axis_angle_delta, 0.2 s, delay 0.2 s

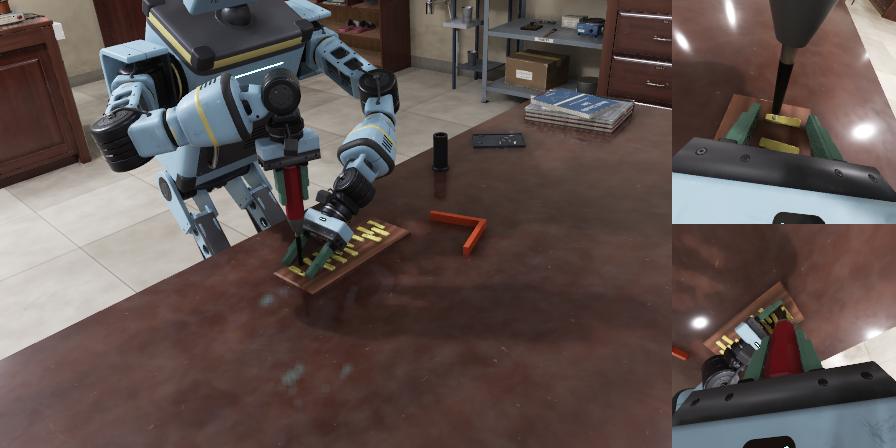R 555 -224 197, -1 -1 -100, -35 -94 1, 33. L 538 -220 26, 1 -85 -53, -100 -1 0, 64. Base. Camera 1437 -889 731, -66 58 -48, 69 72 -8

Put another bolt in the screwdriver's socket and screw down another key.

right position: 0.0 1.8 0.9; gripper: 0.0
left position: -0.1 1.2 2.1; rotation: 0.94 0.14 -0.32 0.7
